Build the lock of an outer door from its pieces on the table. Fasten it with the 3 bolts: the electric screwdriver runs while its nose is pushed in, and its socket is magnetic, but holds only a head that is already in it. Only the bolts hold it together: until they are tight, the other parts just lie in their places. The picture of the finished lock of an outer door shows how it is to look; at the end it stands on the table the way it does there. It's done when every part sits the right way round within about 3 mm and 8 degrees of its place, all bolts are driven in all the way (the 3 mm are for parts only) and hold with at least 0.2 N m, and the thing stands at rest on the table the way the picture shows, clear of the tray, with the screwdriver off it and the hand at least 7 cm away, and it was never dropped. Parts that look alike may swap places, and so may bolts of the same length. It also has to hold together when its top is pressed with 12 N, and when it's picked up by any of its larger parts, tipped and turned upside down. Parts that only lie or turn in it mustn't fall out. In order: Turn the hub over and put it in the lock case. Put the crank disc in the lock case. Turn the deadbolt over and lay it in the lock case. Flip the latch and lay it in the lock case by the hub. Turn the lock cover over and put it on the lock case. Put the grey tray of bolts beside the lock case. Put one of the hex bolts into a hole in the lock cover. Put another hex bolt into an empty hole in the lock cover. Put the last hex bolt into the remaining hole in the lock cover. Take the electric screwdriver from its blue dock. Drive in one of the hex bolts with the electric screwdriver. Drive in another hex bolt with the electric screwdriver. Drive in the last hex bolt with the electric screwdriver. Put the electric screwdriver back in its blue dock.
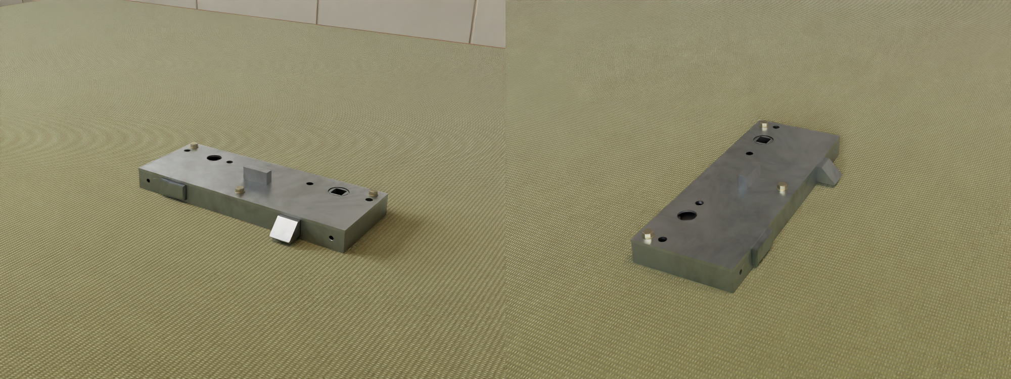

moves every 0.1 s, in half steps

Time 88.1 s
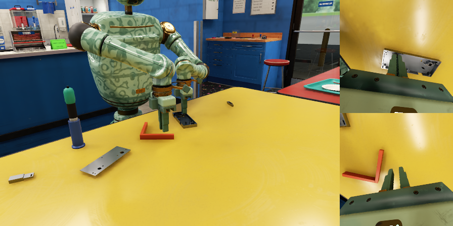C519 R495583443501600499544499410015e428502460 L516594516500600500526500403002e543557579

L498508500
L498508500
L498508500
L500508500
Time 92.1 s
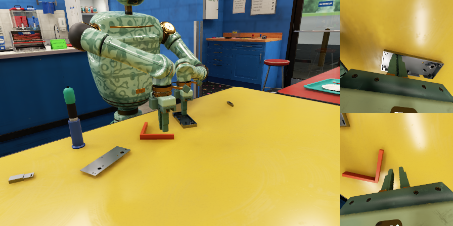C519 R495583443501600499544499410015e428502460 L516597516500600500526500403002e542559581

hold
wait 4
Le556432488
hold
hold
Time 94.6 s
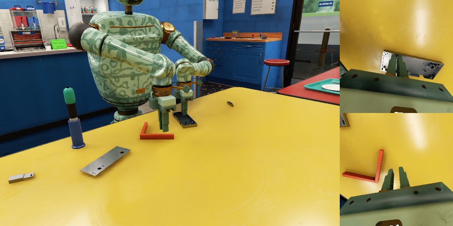C519 R495583443501600499544499410015e428502460 L516597516500600500526500403012e549550579

L498498502
L500494502
L500490502
L500486502500500504500
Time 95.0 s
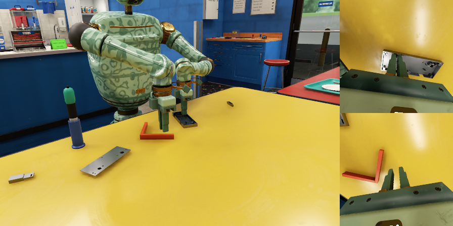C519 R495583443501600499544499410015e428502460 L516596516500600500526500403005e550550579

L498482502498500508500
L498482504496500514500
L496484506494500518500
L494488510494500524500
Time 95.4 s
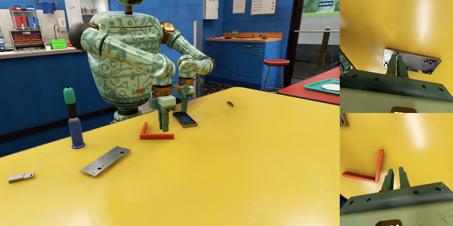C519 R495583443501600499544499410015e428502460 L515593517491600497526500403005e552549582

L494490510492500528540
L494492512492500528500
L494494510494500524500
L496494508496500518500
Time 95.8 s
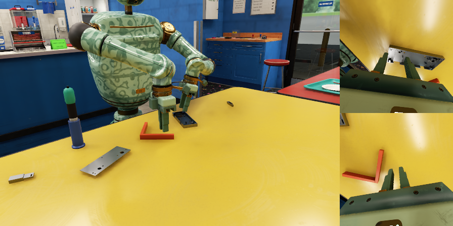C519 R495583443501600499544499410015e428502460 L514591519472596492526500403045e553552590

L498496504496500512500
L500498502
hold
hold
hold
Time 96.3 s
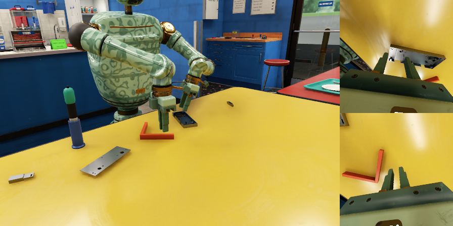C519 R495583443501600499544499410015e428502460 L514591520467594491526500403045e553553592

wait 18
L498500502
L498504502
L500508502
L500512502500498500500
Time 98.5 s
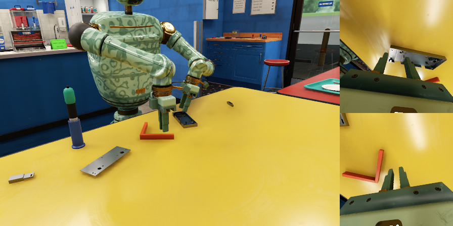C519 R495583443501600499544499410015e428502460 L514592520467594491526500404045e553554592

L498514504
L498516504
L498516504
L498514502
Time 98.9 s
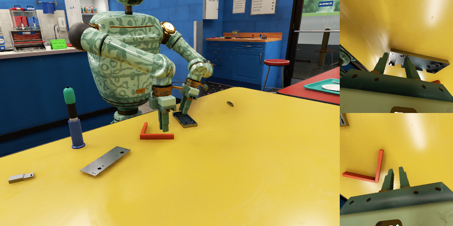C519 R495583443501600499544499410015e428502460 L514596520467594490527500404045e552556593

L498508500
L500504500
hold
hold
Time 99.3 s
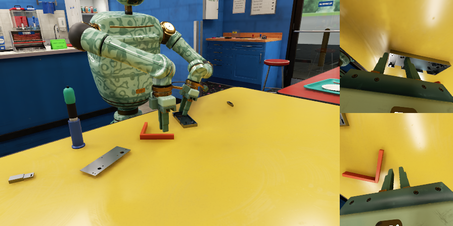C519 R495583443501600499544499410015e428502460 L514597520467594490527500404045e551556594

L500500502500500500496
hold
L498498500500500500496
L498498500
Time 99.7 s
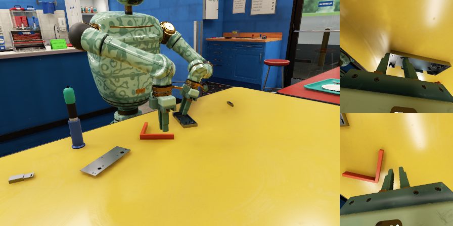C519 R495583443501600499544499410015e428502460 L514597521467594491527500404037e551556594

hold
hold
hold
hold
L500500500500500500505
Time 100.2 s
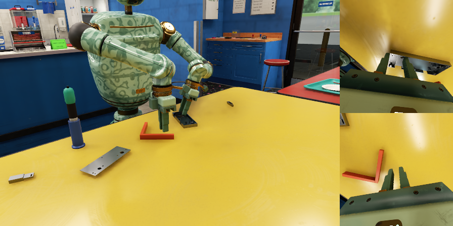C519 R495583443501600499544499410015e428502460 L514597521467594491527500404037e551556594

hold
hold
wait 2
L498494502
L498490502
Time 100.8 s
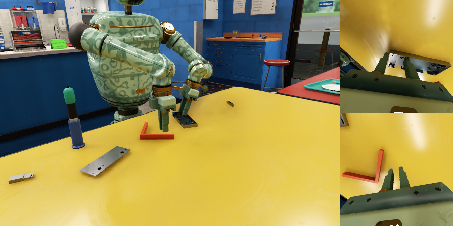C519 R495583443501600499544499410015e428502460 L514596520467594491527500404042e551556594

L498482502e502498498
L498478500
L498476500
L500476502
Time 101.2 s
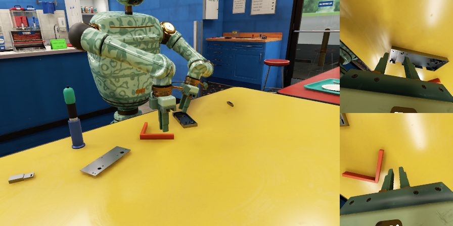C519 R495583443501600499544499410015e428502460 L513592521467594491527500404042e552555593

L500480502
L498488500
hold
hold
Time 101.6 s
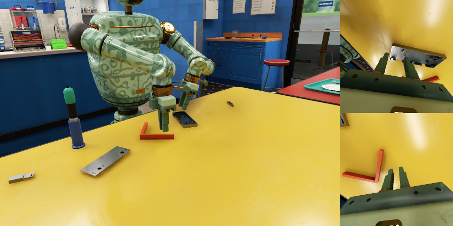C519 R495583443501600499544499410015e428502460 L513590520467594491527500404042e553553592

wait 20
L500498502500500500503
L500502502
L500506500
L500512500
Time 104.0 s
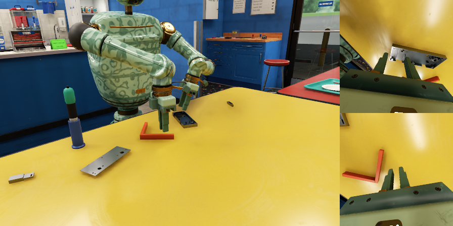C519 R495583443501600499544499410015e428502460 L513590521467594491527500404045e553554592

L500516500
L500520502498498500500
L500520502
L500516500
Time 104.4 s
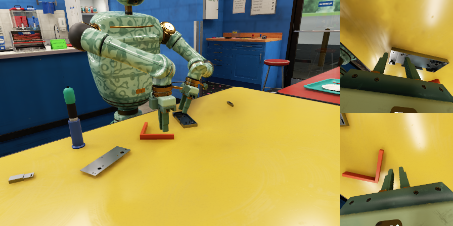C519 R495583443501600499544499410015e428502460 L514594521467594490528499404045e552556594

L500512500
L500508500
L500504500
hold
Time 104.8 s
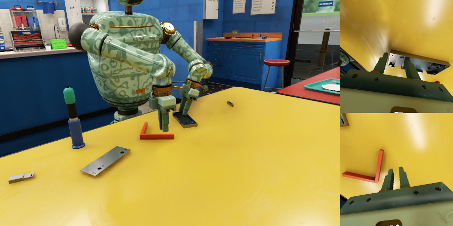C519 R495583443501600499544499410015e428502460 L514597520467594490528499404045e551557594

hold
L498500502500500500496
hold
L500500502500500500496
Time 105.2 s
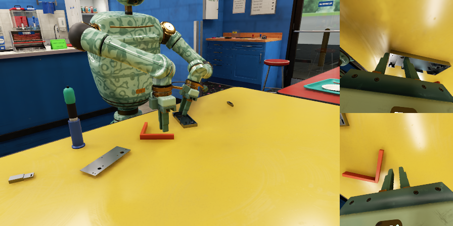C519 R495583443501600499544499410015e428502460 L514597521467594490528499404041e551557594

L500498500
hold
hold
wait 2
L500500500500500500505
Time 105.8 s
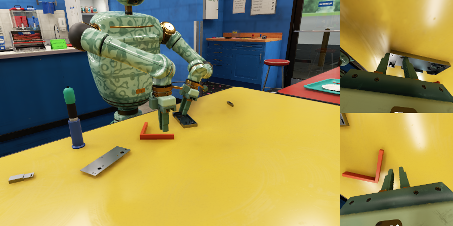C519 R495583443501600499544499410015e428502460 L514597521467594490528499404037e551557594

hold
hold
hold
L498498502
L498496502
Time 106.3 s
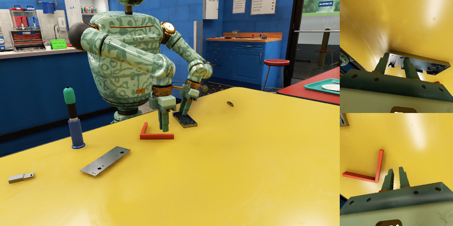C519 R495583443501600499544499410015e428502460 L514597520467594490528499404042e551557594

L500492502
L500486502
L500480502
L500476500
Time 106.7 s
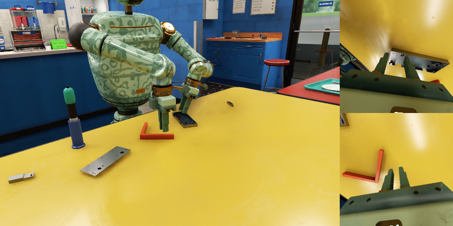C519 R495583443501600499544499410015e428502460 L514594521467594490528499404042e552555594

L500474500
L500480500
L500486500
hold
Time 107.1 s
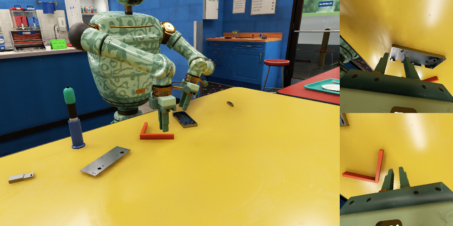C519 R495583443501600499544499410015e428502460 L514590520467594490528499404042e554553593

hold
hold
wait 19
L500498500500500500503
L500502500
